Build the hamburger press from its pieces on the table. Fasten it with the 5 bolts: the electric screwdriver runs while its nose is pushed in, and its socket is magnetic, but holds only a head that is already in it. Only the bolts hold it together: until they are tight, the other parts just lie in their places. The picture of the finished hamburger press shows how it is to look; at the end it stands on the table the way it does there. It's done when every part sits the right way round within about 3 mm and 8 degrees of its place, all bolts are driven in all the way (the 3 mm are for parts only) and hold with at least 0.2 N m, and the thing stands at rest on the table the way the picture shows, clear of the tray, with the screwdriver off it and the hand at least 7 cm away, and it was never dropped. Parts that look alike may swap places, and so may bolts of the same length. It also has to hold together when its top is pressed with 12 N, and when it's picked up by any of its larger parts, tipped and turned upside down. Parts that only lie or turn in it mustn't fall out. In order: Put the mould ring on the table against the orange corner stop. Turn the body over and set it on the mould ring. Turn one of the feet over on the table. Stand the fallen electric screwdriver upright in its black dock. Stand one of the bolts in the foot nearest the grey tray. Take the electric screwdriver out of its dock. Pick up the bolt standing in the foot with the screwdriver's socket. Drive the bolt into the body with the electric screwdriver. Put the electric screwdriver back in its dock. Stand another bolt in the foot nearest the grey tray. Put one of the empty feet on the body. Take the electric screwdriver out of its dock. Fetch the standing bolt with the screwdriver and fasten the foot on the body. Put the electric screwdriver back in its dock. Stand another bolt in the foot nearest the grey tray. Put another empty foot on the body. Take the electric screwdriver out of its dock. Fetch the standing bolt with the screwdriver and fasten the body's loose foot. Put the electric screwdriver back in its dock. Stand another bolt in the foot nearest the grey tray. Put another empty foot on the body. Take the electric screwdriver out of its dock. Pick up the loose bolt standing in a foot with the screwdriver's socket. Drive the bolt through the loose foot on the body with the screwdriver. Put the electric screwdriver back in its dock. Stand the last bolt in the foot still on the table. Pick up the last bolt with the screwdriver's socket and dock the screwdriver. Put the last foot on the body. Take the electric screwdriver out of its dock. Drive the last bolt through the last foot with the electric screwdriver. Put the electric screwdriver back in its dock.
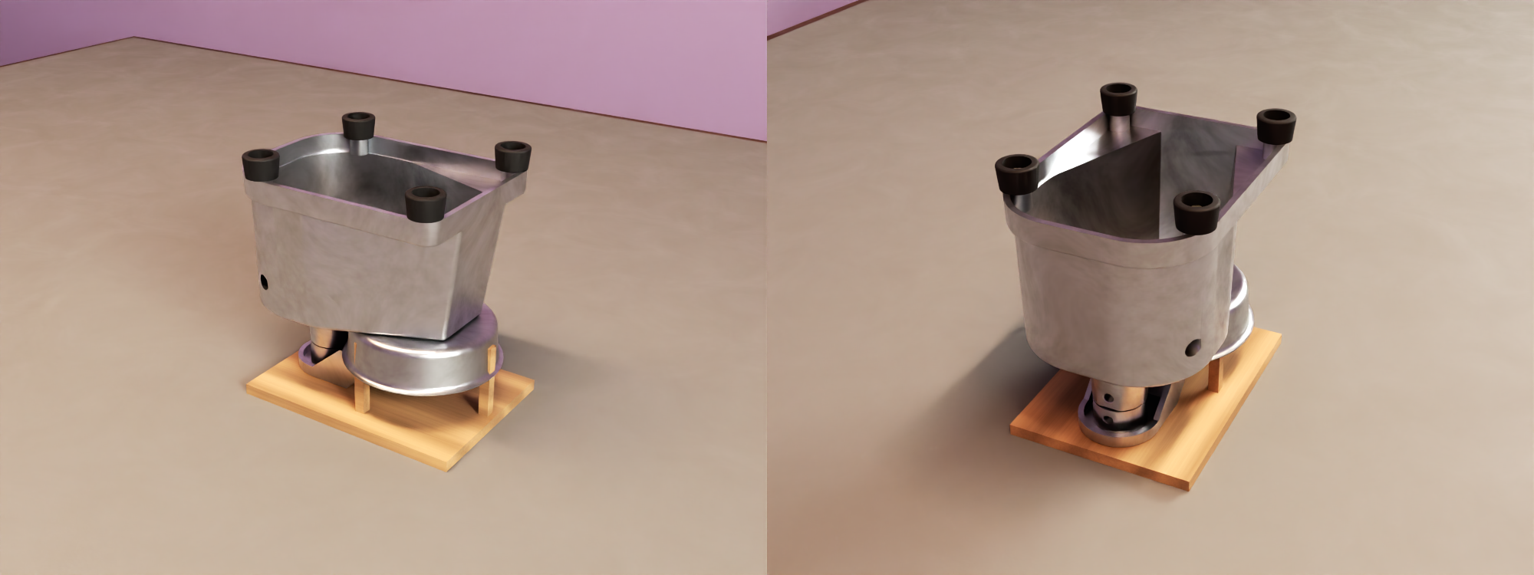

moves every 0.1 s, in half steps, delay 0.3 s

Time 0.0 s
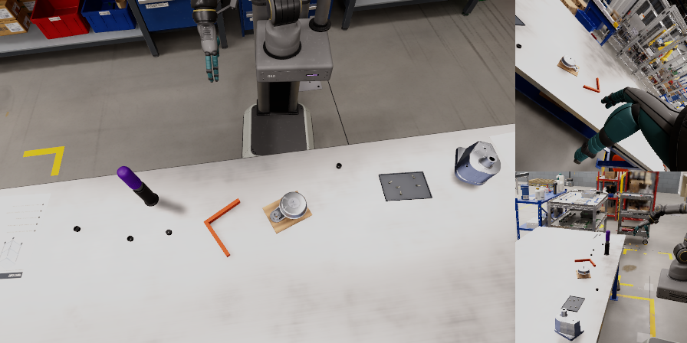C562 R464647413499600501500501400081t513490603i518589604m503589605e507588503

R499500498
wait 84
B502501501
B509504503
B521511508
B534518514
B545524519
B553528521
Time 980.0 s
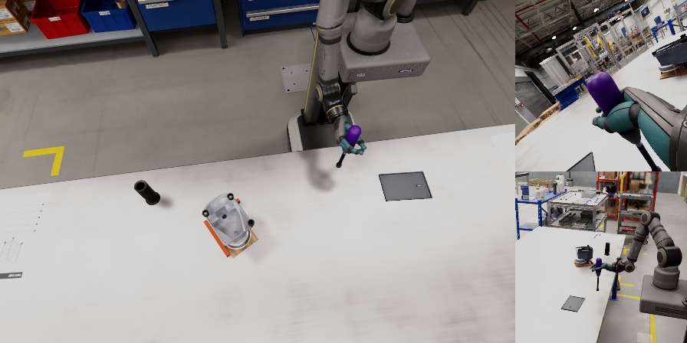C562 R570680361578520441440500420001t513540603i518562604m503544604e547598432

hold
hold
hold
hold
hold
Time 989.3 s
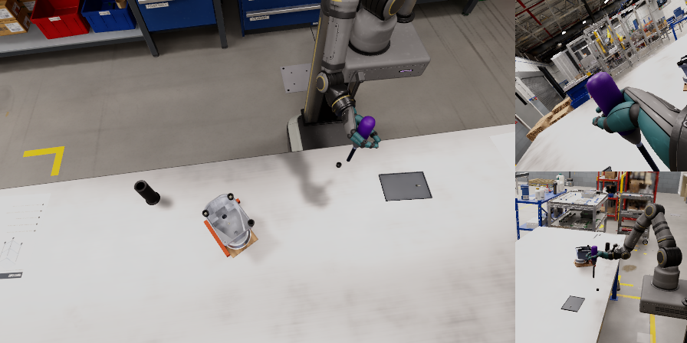C562 R573659354585521452451500413001t513540603i518562604m503544604e557585437

R524432469498466501500
R524434469500468500500
R521440472500474500500
R516448475500480500500
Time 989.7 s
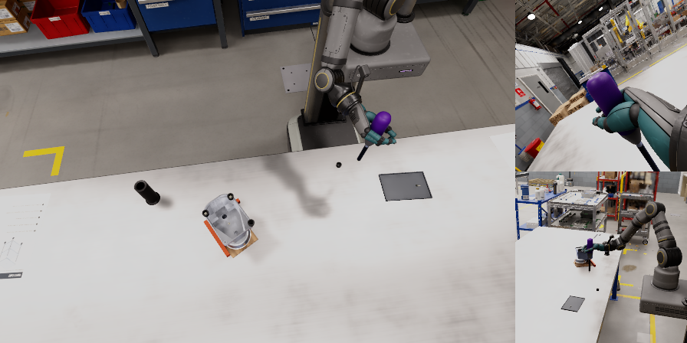C562 R578647349593520470469499405001t513540603i518562604m503544604e560582438

R512458480500486500500
hold
R503486494
R502496499498500501500
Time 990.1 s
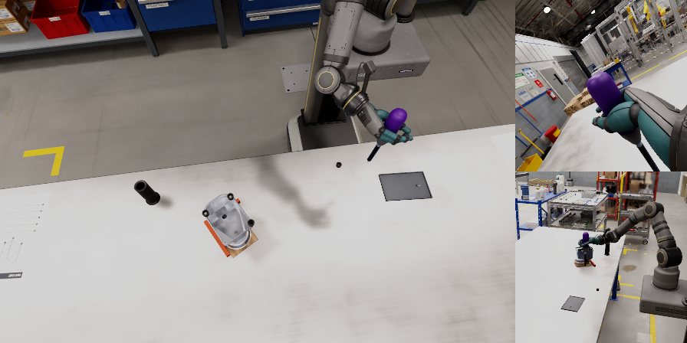C562 R581638345597520483483500401001t513540603i518562604m503544604e562582437

hold
hold
hold
hold
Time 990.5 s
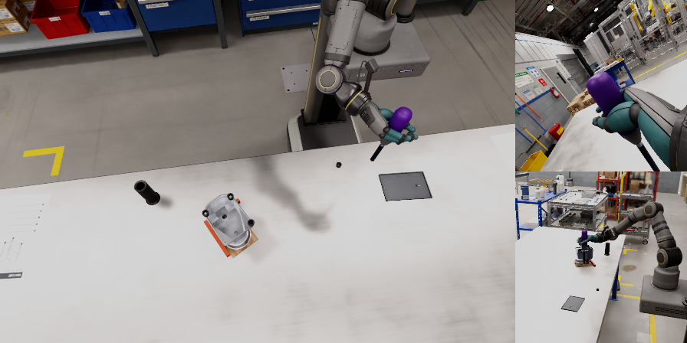C562 R582636344597520485485499401001t513540603i518562604m503544604e562582436

B500499500
B502494500
B506485500
B510473500
B514463500
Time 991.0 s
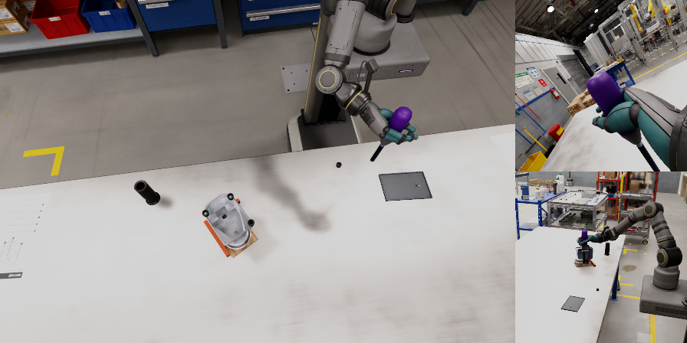C562 R582636344597520485485499401001t513540603i518562604m503544604e562582436

B517454500
B520447500
B523440500
B525435500
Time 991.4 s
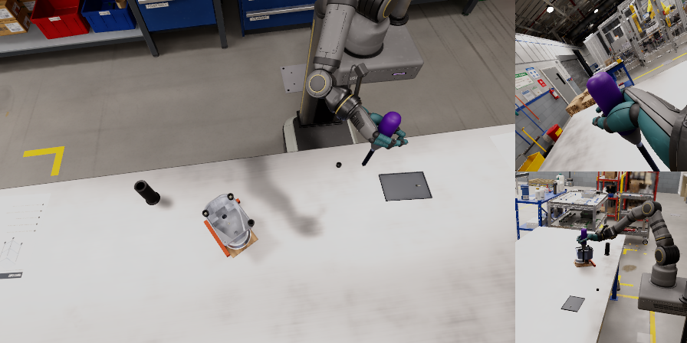C562 R573636340597520485485499401001t513540603i518562604m503544604e553582432

B526432500
B526430499
B526430499
B526432500
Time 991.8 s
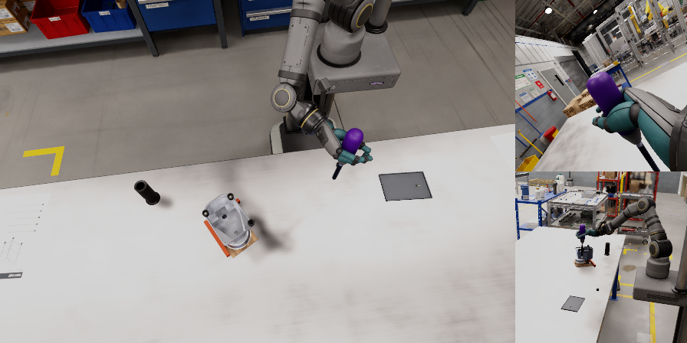C562 R551636330597520485485499401001t513540603i518562604m503544604e532582421

B525436500
B523441500
B520447500
B517455500
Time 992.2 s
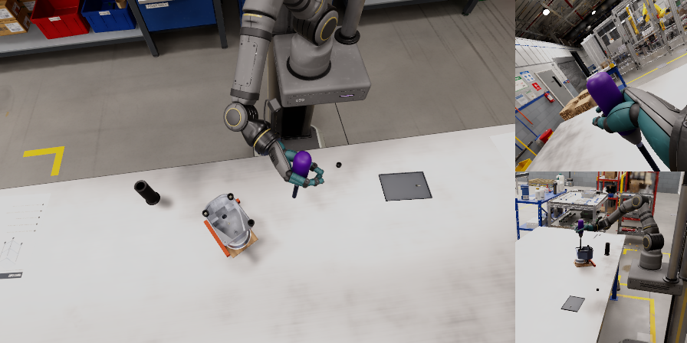C562 R524636317597520485485499401001t513540603i518562604m503544604e505582409

B513464500
B510474500
B506484500
hold
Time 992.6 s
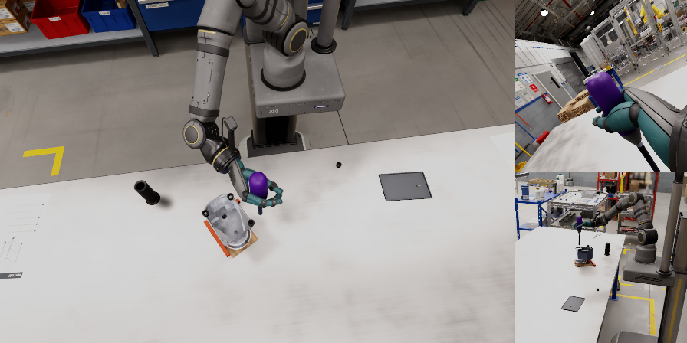C562 R503636307597519485485499401001t513540603i518562604m503544604e484582399

hold
hold
hold
hold
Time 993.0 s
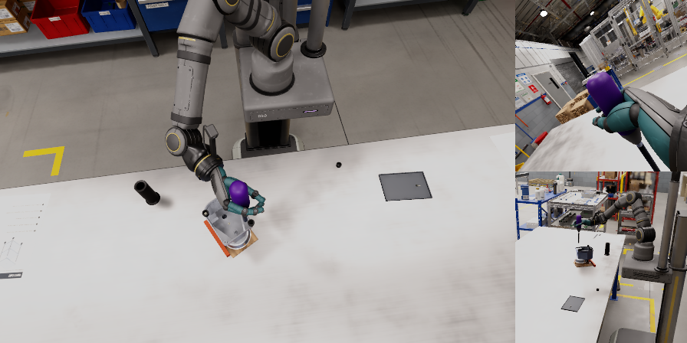C562 R496636303597519485485499401001t513540603i518562604m503544604e477582395

hold
hold
hold
hold
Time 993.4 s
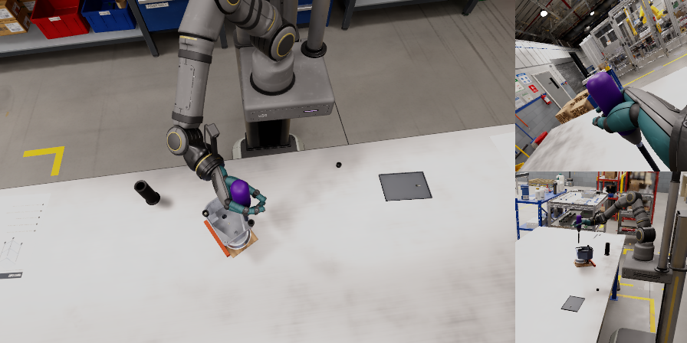C562 R497636304597520485485499401001t513540603i518562604m503544604e477582396

hold
hold
hold
hold
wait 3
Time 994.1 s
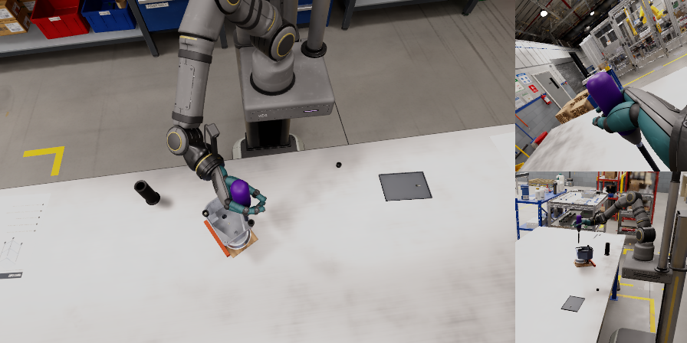C562 R497636304597520485485499401001t513540603i518562604m503544604e477582396

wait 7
R502494499
R505482497
R510482497500498500500
R515502494500496500500
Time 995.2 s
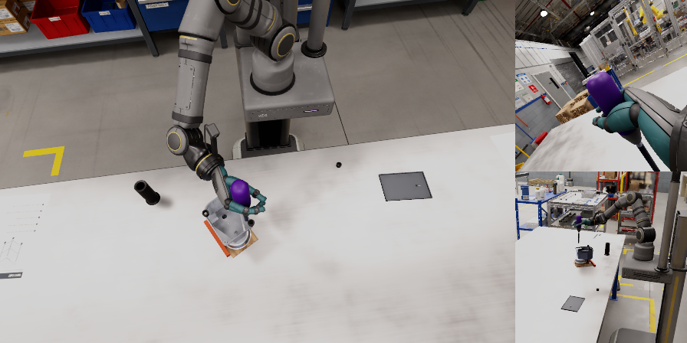C562 R497636304597520485485499401001t513540603i518562604m503544604e477582396

R517526493500494500500
R512540493
R507536496
R502524499
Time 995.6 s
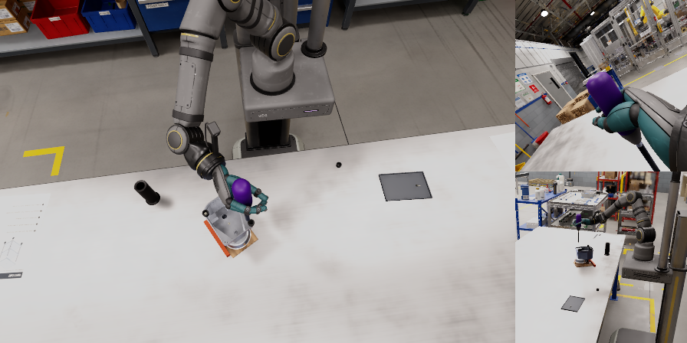C562 R498634303597519486486499401001t513540603i518562604m503544604e478582396

hold
hold
hold
hold
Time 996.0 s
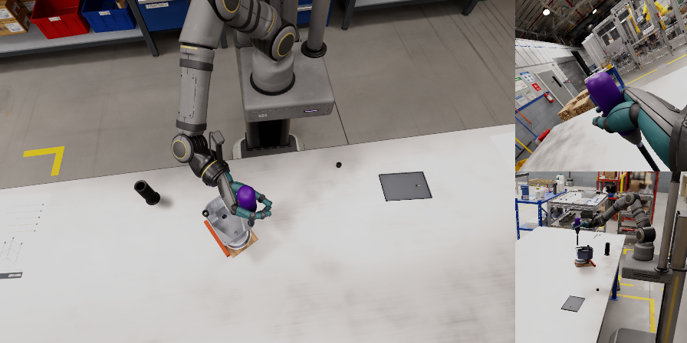C562 R500640303597519488488499401001t513540603i518562604m503544604e476585393

hold
hold
hold
hold
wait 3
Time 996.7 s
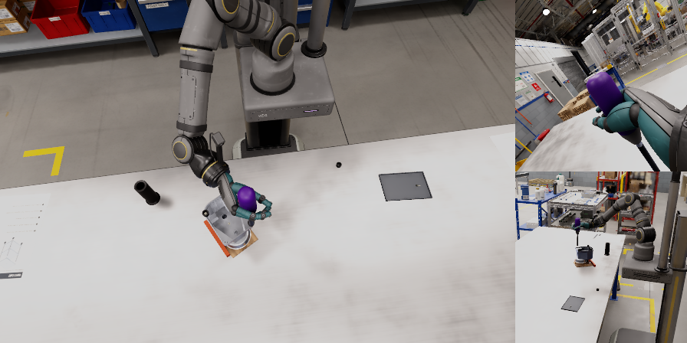C562 R500641303597519488488499401001t513540603i518562604m503544604e476585393

hold
hold
hold
hold
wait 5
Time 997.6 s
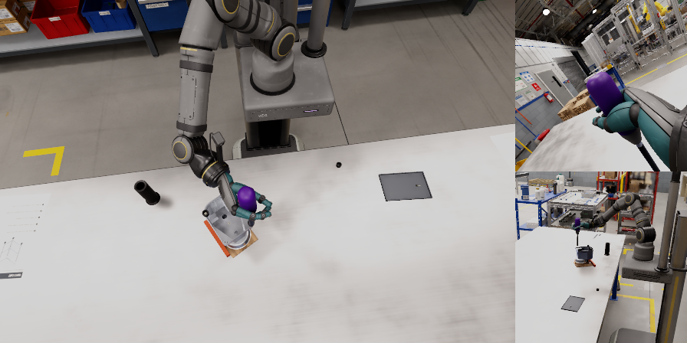C562 R500641303597519488488499401001t513540603i518562604m503544604e476585393

hold
hold
hold
hold
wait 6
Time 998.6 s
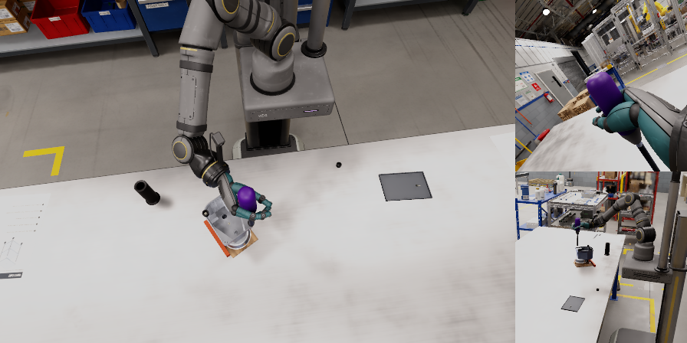C562 R500641303597519488488499401001t513540603i518562604m503544604e476585393

hold
hold
hold
hold
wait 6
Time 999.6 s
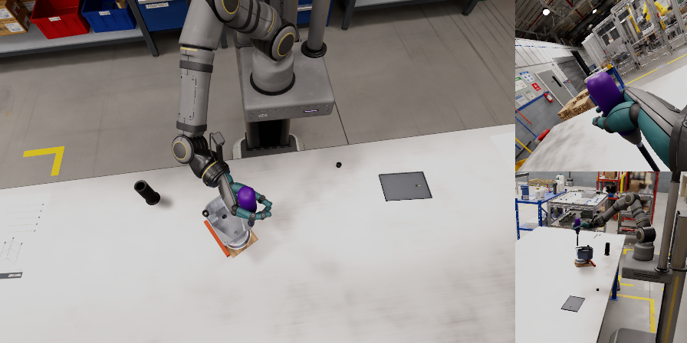C562 R500641303597519488488499401001t513540603i518562604m503544604e476585393

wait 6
R501500502
R500502504
R498506508
R495508512
R493510513
R494512515
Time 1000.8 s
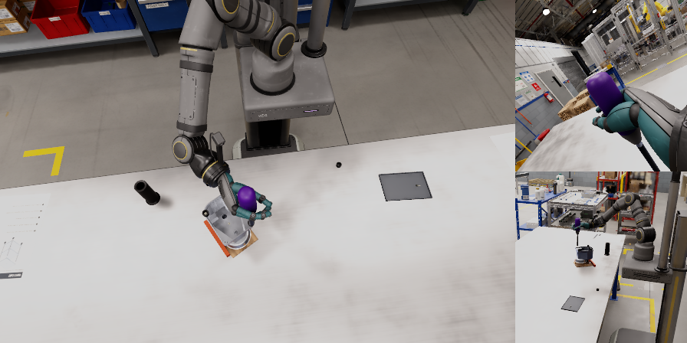C562 R500641303597519488488499401001t513540603i518562604m503544604e476585393

R496514514
R498516508
R500514504
R500512500
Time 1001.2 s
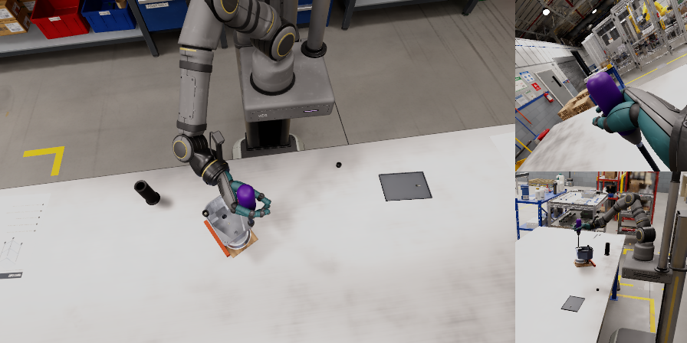C562 R499642305597519488488499401001t513540603i518562604m503544604e475585393

R500508500
hold
hold
hold
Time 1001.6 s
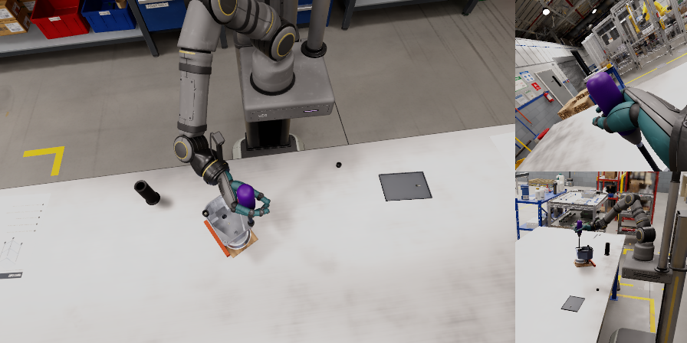C562 R499645306597519488488499401001t513540603i518562604m503544604e474586393

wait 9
R500500500
hold
R500502500
hold
R500502500
R500502500
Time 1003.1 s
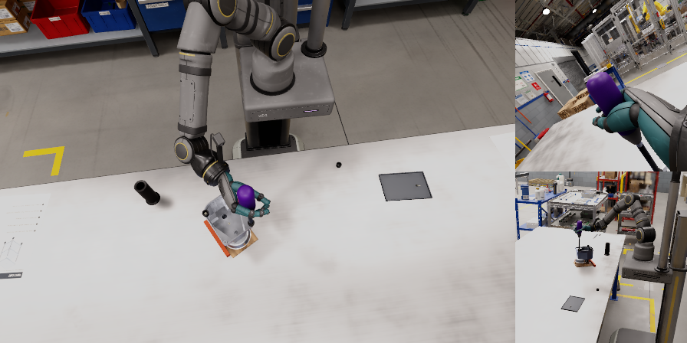C562 R499646306597519488488499401001t513540603i518562604m503544604e474586392

hold
R499502498
R499500498
hold
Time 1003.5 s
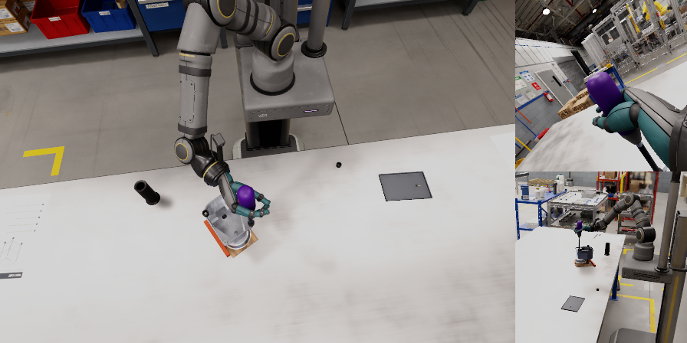C562 R499646306597519488488499401001t513540603i518562604m503544604e474586392

Rt500505498
hold
hold
hold
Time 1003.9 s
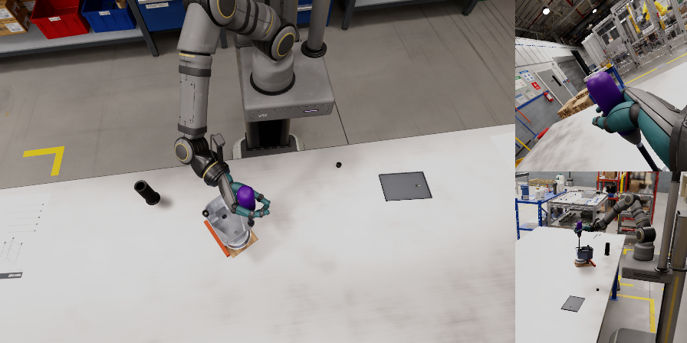C562 R499646306597520488488499401000t514540603i518562604m503544604e474586392

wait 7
R500504500
R499508498
R499512498499500498500
R499512498
R500510500
R500508500
hold
